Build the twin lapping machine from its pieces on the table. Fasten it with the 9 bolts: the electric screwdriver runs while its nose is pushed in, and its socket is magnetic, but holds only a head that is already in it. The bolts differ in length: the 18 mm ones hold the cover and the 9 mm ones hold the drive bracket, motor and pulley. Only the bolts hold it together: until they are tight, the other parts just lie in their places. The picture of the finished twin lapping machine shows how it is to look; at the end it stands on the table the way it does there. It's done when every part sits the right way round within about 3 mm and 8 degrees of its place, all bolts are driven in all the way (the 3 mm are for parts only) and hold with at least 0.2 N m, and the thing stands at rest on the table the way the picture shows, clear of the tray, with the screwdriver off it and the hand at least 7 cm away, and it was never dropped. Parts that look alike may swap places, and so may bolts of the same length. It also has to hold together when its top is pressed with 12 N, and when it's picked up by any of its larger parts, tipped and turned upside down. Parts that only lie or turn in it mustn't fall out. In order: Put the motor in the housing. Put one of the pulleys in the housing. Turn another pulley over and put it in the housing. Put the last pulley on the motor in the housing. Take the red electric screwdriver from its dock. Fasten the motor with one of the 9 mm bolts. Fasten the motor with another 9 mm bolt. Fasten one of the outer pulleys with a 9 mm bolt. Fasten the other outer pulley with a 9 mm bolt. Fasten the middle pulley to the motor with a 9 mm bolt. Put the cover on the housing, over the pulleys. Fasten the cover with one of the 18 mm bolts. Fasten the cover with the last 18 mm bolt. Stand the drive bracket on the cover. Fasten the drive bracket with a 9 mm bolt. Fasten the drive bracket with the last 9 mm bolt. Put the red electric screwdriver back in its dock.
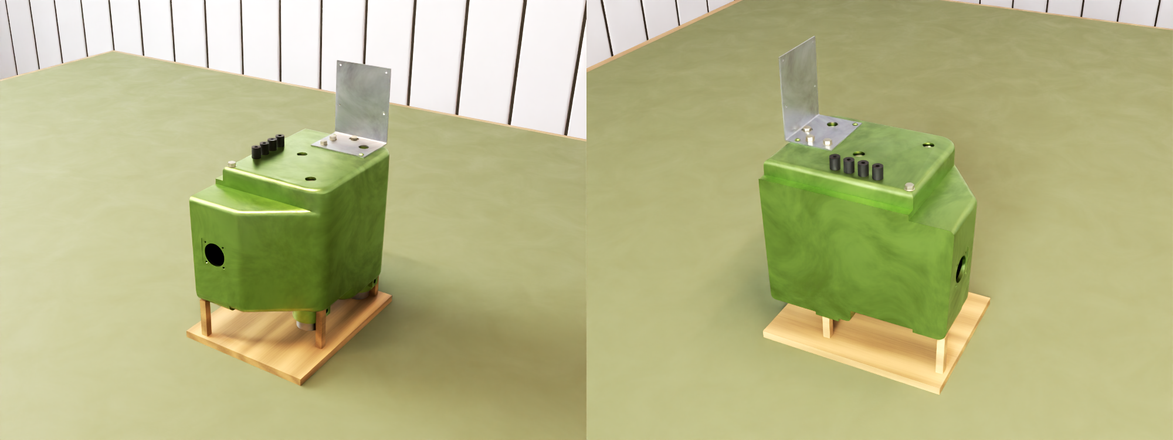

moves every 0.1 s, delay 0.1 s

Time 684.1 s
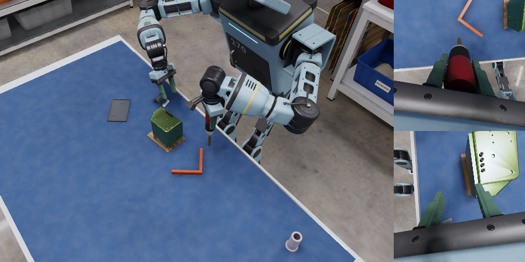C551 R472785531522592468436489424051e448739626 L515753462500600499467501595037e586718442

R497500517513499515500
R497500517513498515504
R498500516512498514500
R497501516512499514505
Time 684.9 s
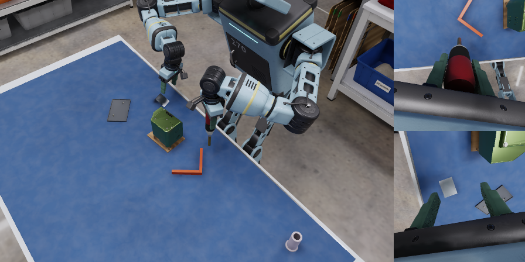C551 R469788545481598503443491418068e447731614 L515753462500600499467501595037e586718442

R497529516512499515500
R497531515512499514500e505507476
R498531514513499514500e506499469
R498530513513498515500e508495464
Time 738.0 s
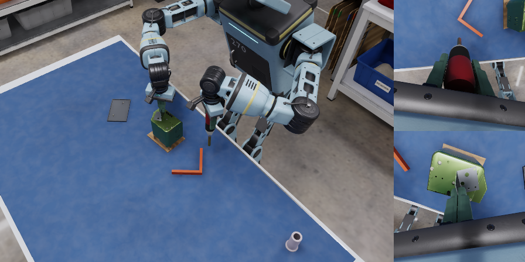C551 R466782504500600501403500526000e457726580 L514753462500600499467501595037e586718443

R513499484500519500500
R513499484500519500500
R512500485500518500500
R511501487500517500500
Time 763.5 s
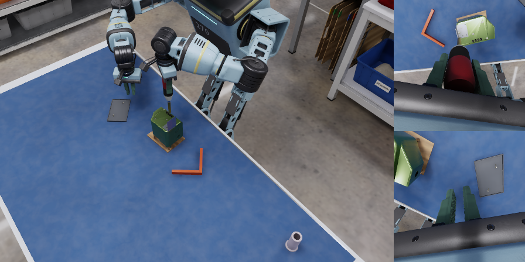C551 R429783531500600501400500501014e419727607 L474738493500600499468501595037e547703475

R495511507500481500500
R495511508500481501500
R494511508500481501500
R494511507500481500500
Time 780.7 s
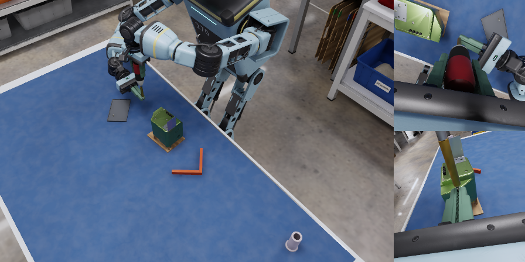C551 R442790530564524427425500434001e418764645 L442753529500600500422500563037e511705495

hold
hold
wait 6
L500499501500503500500
L500499501500510500500
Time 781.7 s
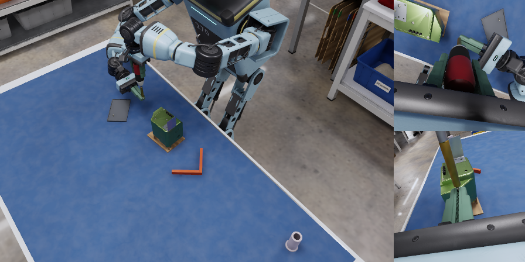C551 R442790530564524427425500434001e418764645 L442753529500600500423500563037e511705495

L500500500500516500500
L501500500500519500500
L501500500500519500500
L500500501500518500500
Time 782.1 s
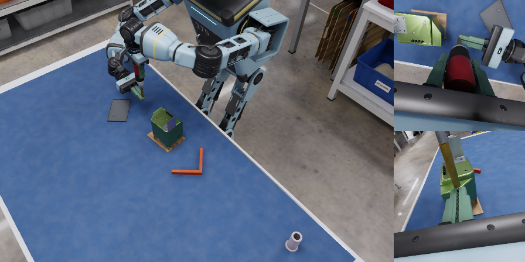C551 R442791530564524427425500434001e418764645 L442753529500600500440500580037e511706495

L500500501500518499500
L499500501500519500500
L499500500500519500500
L499500499500518500500
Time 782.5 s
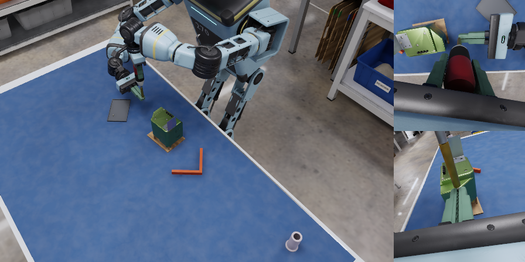C551 R442791530564524427425500434001e418764645 L442754529500600499464501593037e510707495

L501500499500518500500
L502500500500519500500
L501499501500519500500
L500499501500518500500
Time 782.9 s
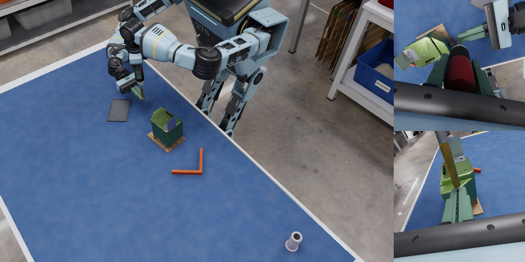C551 R442791529564524427425500434001e418764645 L442754529500600500491500600037e511707495

L499500501500518500500
L499500501500519500500
L500500500500510500500
L500499500500487500500
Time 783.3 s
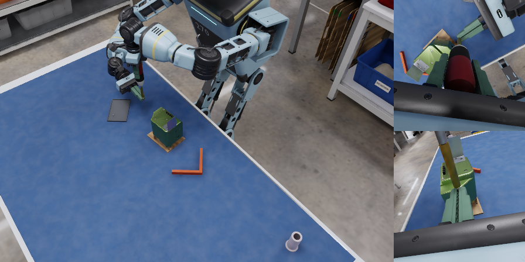C551 R442791530564524427425500434001e418764645 L442754529500600499518501598037e510708495

L501499499500468500500
L500499500500461500500
L500499500500461500500
L500499500500461500500
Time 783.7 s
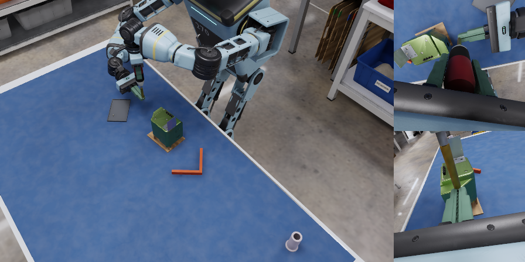C551 R442790529564524427425500434001e418764645 L442754529500600500473501596037e510708495

L501500500500460501500
L501500500500461500500
L501500500500472500500
hold
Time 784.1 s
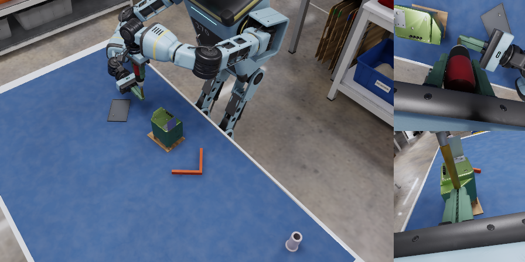C551 R442791530564524427425500434001e418764645 L442754529500600500426500567037e511707495

hold
L500499500500500500500
hold
Le498512500
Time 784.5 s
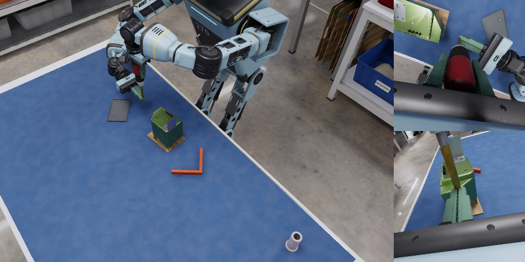C551 R442791530564524427425500434001e418764645 L442754529500600500422500563037e511706495

hold
hold
hold
R501500500500500500514
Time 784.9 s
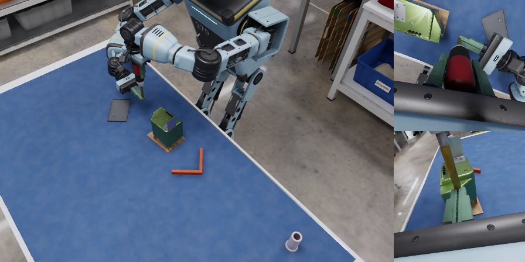C551 R442791530564524427425500434001e418764644 L442754529500600500422500563037e510710495

R500500500500500500513
hold
hold
hold
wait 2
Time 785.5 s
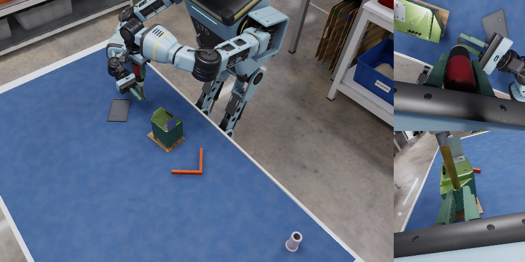C551 R442791529564524427425500434014e418764644 L442754529500600500422500563037e510710495

hold
hold
hold
hold
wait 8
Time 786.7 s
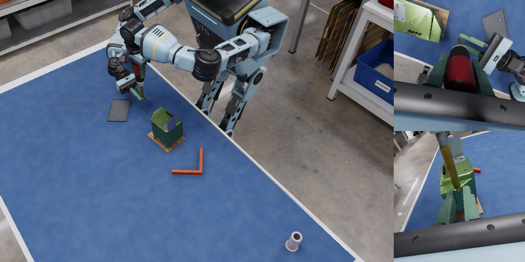C551 R442791529564524427425500434014e418764644 L442754529500600500422500563037e510710495

hold
hold
hold
hold
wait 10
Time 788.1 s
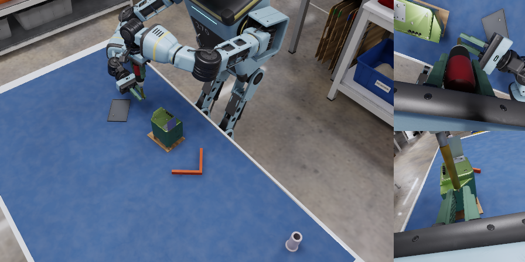C551 R442791529564524427425500434014e418764644 L442754529500600500422500563037e510710495

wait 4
R499499503
R496498506 L500497500
R491496512 L500495500
R486495517 L501493500
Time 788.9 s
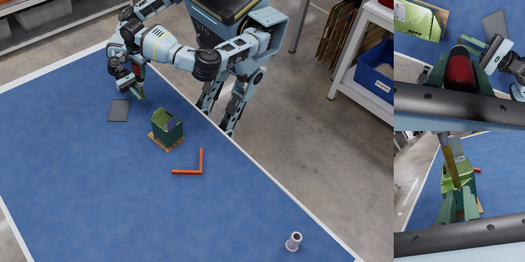C551 R441790531564524427425500434014e418764646 L442754529500600500422500563037e510710495

R485495517503500498500 L505494496500502500500
R486497514506500496500 L511496490500506500500
R490501509510500494500 L519499481500510500500
R494504504514500492500 L526502474500513499500
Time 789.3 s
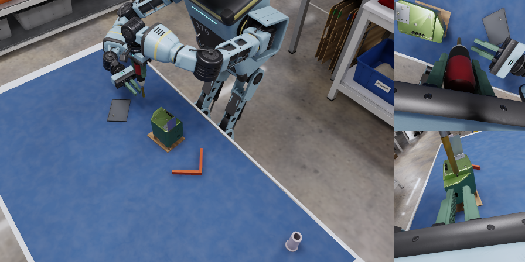C551 R435788537565525428425505434014e416761651 L444752527500600499425500566037e512709493

R496505501516500491500 L530504470500515499500
R496506500516500490500 L532504469500516500500
R496507500517500490500 L533505469500516500500
R496506500517500490500 L533505470500516500500
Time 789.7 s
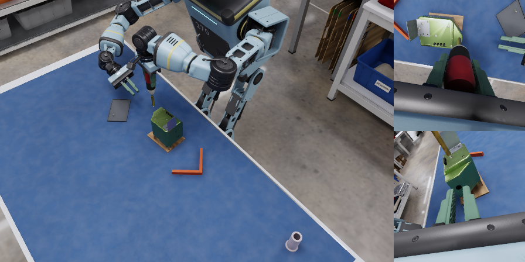C551 R433791539568532434427529438014e414757647 L456754515500600499441501581037e525711483

R497505500516500490500 L531505472500516499500
R497506501516500490500 L527503475500514499500
R496505501516500490500 L520502482500510500500
R496505501517500490500 L512501488500507500500
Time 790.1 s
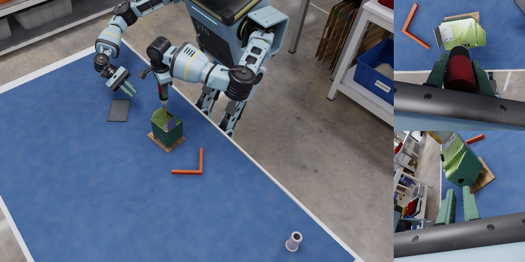C551 R431793539573536443433554449014e414754641 L470756503500600499461501592037e540714475

R497505500517501491500 L506500494500504500500
R496506500517502492500 L502499498
R496506500517503494500
R496506501517504495500
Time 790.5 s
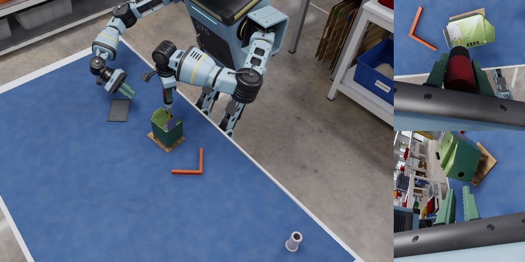C551 R429795539578539451442574466014e414752634 L473757500500600499468501595037e545715474

R496506501518504496500
R495506500518505496500
R495506500518505497500e500488486
R495506501518505497500
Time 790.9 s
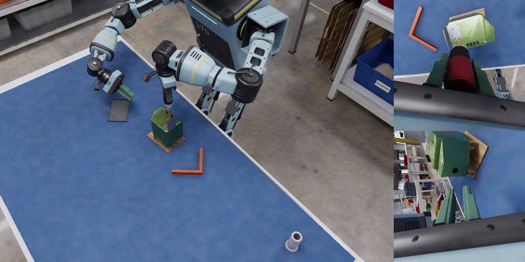C551 R428798539578546458446583491014e414749630 L473757500500600499467501595037e545715474

R495505500518505497500
R496506501519505497500
R495505500518505497500
R496506501518504497500
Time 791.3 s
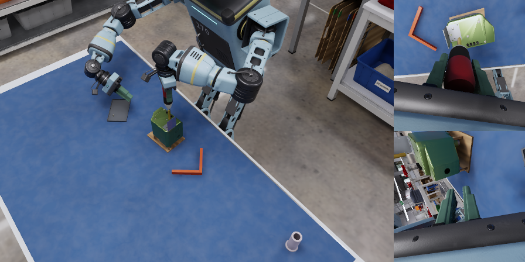C551 R425800539577553466450585518014e415745623 L473757500500600499467501595037e545715474

R497506501518505497500
R496505500518506498500
R496505501518506499500
R496506501517507500500
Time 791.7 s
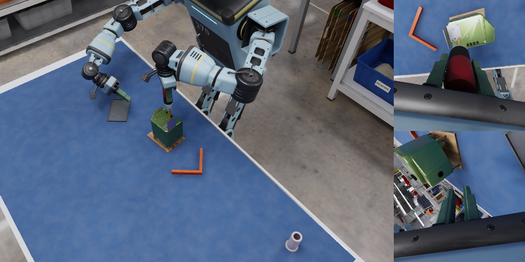C551 R424802539577558475456578544014e418744616 L473757500500600499467501595037e545715474

R495506501516509501500
R494506500516510502500
R494506500516511503500
R495506500516511503500
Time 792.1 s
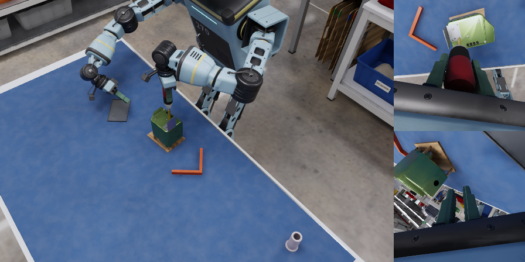C551 R421805539574565480462564567014e420743611 L473757500500600499467501595037e545715474

R495506501516510503500
R495506500516510503500
R495506500516510503500
R495506500516510503500
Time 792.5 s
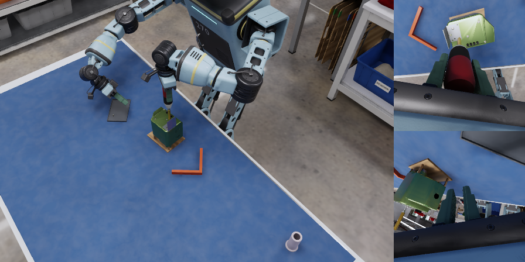C551 R419807539568572486472543586014e422741608 L473757500500600499467501595037e545715474

R495505500515510503500
R495505501515511503500
R495506501515511503500
R495506501514512504500
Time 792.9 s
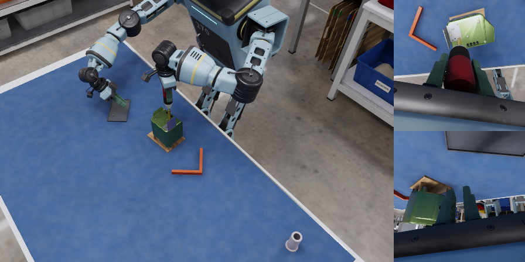C551 R417810539563577493485521597014e426742602 L473757500500600499467501595037e545715474

R495506499512513505500
R493506500511514506500
R494506499510515506500
R493506500510515507500
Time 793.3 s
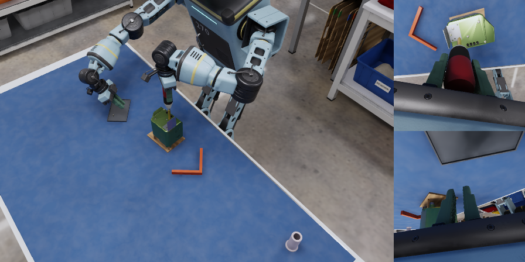C551 R415812539556582496503502600014e429742599 L473757500500600499467501595037e545715474

R494506500510515507500
R494505499510515507500
R494504499510515507500
R494505500510515506500
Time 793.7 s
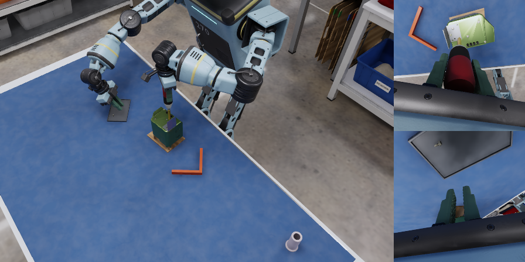C551 R412815539547588498527489596014e427739600 L473757500500600499467501595037e545715474

R494506500509515506500
R494506500509515507500
R494505500509515507500
R495505499508516506500
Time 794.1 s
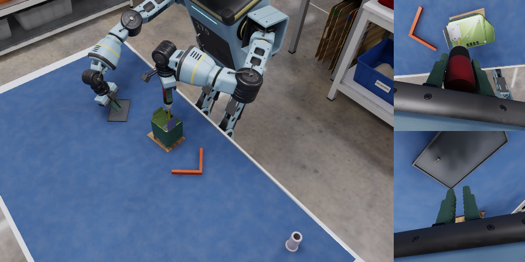C551 R410817538538593501549479585014e428739598 L473757500500600499467501595037e545715474

R495506499506517506500
R494506499505517507500
R493505499503517507500
R494504498502517507500e491496509
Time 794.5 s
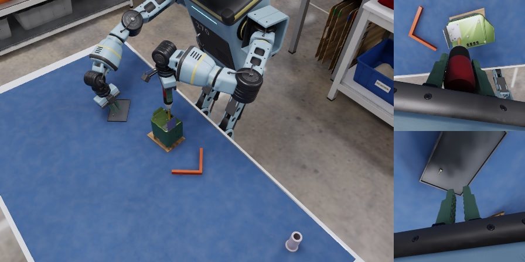C551 R407820538529596502570477568014e428738598 L473757500500600499467501595037e545715474

R494504499502518507500
R494505499502518507500
R493504499502518507500
R493505499502518507500e497499503
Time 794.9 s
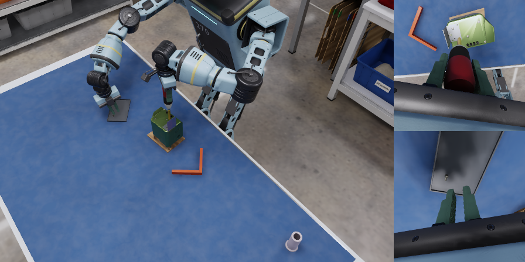C551 R404822537519598499587484546014e425736601 L473757500500600499467501595037e545715474

R493505499502518507500 Le500497500
R494506499502518507500
R494504499501517507500
R495505500501515506500
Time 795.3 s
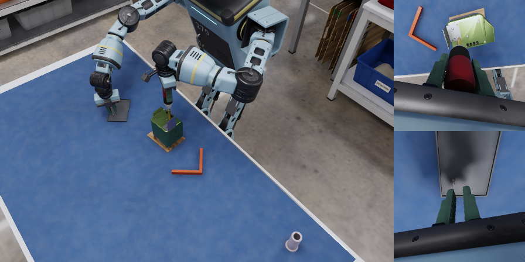C551 R401824537508600498598492520014e425735601 L473757500500600499467501595037e545714474

R496503500501512505500
R497502500501508503500
R498501500501504502500
hold
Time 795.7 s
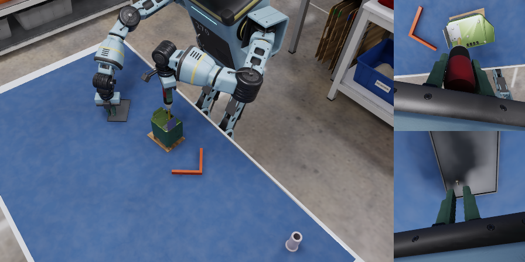C551 R400826537501600499600499502014e425734600 L473757500500600499467501595037e545714474

R501500500500500500500
hold
hold
hold
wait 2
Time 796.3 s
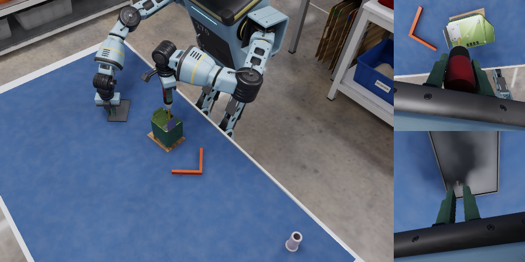C551 R400826537500600499600500501014e426734600 L473757500500600499467501595037e545714474

hold
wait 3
R500501500
R500503500500499500503
R500504500
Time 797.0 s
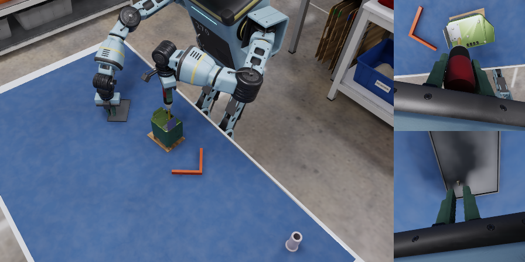C551 R399826537500600499600500501014e426735600 L473757500500600499467501595037e545714474

R500505500500499500495
R501505500
R501505500500499500500
R500504500
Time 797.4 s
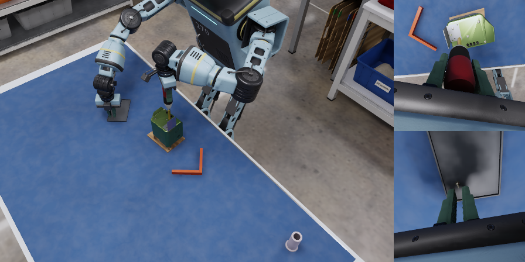C551 R400828537500600499600500503011e426736599 L473757500500600499467501595037e545714474

R500505500
R500505500
R500505500
R500505500
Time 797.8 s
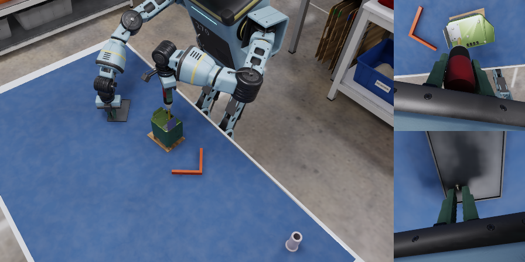C551 R400830537500600499600500503011e427738599 L473757500500600499467501595037e545714474

R500504500
R500502500
R500500500
hold
